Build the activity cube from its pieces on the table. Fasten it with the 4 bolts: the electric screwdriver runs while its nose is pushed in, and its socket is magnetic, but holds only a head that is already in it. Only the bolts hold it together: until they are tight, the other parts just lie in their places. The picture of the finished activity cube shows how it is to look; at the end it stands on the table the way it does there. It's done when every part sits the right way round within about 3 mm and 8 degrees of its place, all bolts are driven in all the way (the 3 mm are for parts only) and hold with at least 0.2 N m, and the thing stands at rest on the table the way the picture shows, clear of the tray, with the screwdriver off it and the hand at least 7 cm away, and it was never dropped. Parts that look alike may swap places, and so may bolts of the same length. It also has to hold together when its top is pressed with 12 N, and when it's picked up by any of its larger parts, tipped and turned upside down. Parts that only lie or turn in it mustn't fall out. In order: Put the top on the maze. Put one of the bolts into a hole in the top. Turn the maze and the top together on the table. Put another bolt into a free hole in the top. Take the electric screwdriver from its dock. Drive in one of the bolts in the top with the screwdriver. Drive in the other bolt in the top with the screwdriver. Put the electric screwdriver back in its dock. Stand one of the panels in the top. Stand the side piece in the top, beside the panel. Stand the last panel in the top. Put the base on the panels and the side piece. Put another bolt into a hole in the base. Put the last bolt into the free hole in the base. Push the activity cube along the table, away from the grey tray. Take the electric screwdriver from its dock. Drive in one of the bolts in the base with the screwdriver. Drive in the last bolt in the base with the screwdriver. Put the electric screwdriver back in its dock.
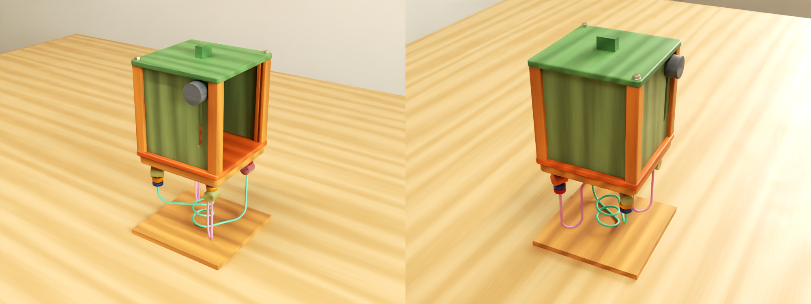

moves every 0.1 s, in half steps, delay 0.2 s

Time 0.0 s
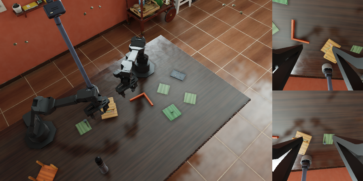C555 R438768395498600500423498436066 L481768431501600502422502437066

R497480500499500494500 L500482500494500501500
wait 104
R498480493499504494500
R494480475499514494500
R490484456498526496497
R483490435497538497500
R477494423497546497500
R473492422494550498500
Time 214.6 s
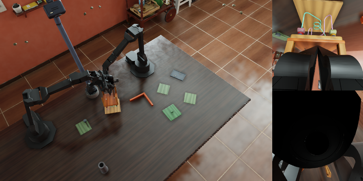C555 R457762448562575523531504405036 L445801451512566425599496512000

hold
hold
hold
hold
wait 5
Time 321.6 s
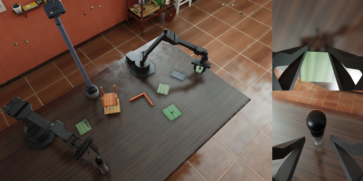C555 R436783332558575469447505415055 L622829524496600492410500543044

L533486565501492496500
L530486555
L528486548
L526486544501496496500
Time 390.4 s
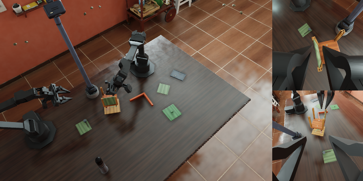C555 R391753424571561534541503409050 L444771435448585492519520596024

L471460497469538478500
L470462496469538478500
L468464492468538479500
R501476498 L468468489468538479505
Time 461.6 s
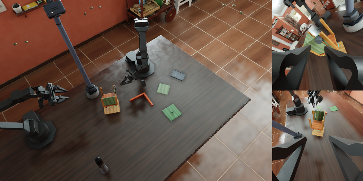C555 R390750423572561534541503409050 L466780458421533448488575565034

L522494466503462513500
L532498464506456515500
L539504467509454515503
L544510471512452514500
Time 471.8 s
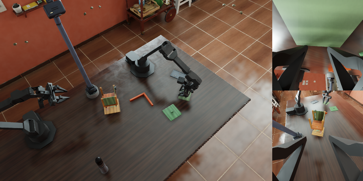C555 R390750422572561534541503409050 L575829473452586519463500407043

L504454498495496491500
L505436497
L508426496
L508430496
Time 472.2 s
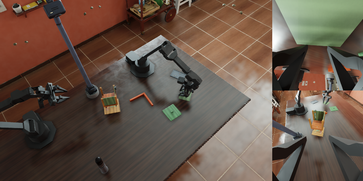C555 R390750422572561534541503409050 L576827473453587518464500407043

L509442495493498492500
hold
hold
hold
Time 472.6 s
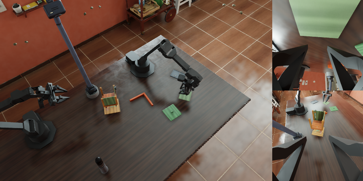C555 R390750422572561534541503409050 L575822473453586518464500407043

hold
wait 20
L508472493492506494500
L508470493489514491500
L510464488483526489500
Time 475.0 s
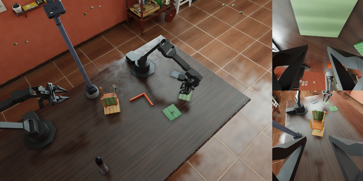C555 R390750422572561534541503409050 L575821473454587518464500407043

L513458477477536484500
L514454470475542483500
L514454467474546481500
L515454469475546483500
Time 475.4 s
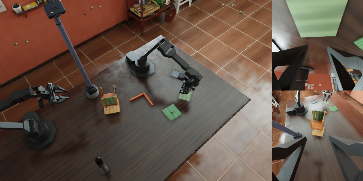C555 R390750422572561534541503409050 L577819471459590518449494414043

L518452468475546483500
L515456471475546483500
L513460474477546484500
L510464475477546484500
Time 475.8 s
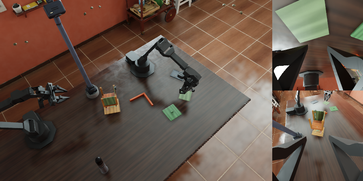C555 R390750422572561534541503409050 L578817468468593517429489430043

L509468476477546487500
L507470475477546487500
L510472475477544487500
L510474475477544487500
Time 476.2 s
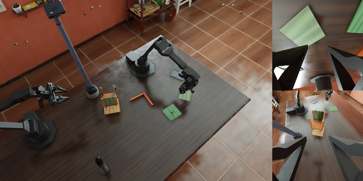C555 R390750422572561534541503409050 L579816465477596514413486452043

L510478472477544487500
L509480469476546486500
L508482468476546486500
L508484468476546486500
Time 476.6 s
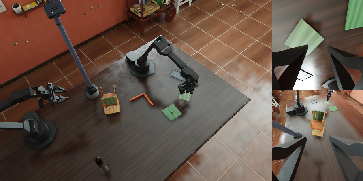C555 R390750422572561534541503409050 L581817462483598509404486476043

L509486469476544486500
L509488469476544486500
L511488470476544486500
L509488469477546484500
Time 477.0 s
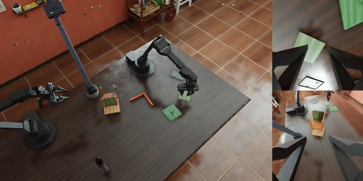C555 R390750422572561534541503409050 L582818459489599503401489499043

L509486469478546482500
L508484471478540482500
L507482475481534485500
L506478479484522487500
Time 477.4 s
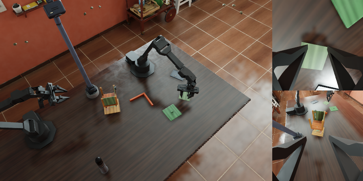C555 R390750422572561534541503409050 L583821455495600495404496527043

hold
hold
hold
hold
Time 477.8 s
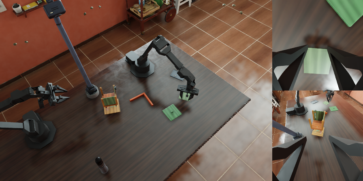C555 R390750422572561534541503409050 L584823454497600491406501535043

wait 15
L502478491495504493500
L502498494498504496500
L503516500
L504528501498504499500
L505534504500502500500
L506526502
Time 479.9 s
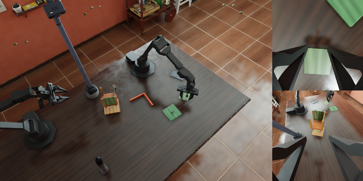C555 R390750422572561534541503409050 L584824454498600491407502536043

L506514502
L506504502
L511494506497500497500
L517482514494498495500
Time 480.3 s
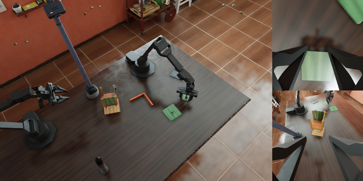C555 R390750422572561534541503409050 L584829454497600492407500537043

L525474530494502495500
L530474552495508493500
L536474570497514495500
L538474577497518495500
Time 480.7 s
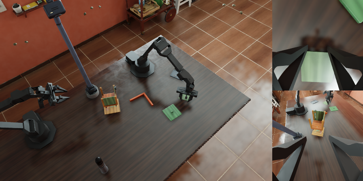C555 R390750422572561534541503409050 L584830456497600491408501539043

L535474574497520495500
L532474569497520495500
L531474566498518496500
L534474563498516496500
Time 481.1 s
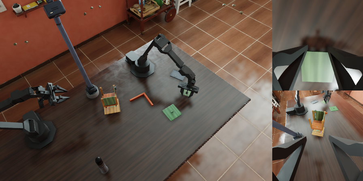C555 R390750422572561534541503409050 L588829466496600491412501547043

L535474562498514496500
L539476563498512493500
L542478562499510494500
L544484561499508494500
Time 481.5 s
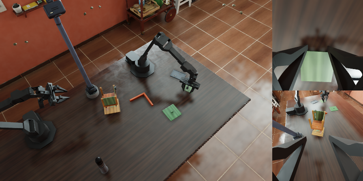C555 R390750422572561534541503409050 L592829477495600493418500557043

L545486559498508496500
L549488557498506496500
L550488559
L552488557
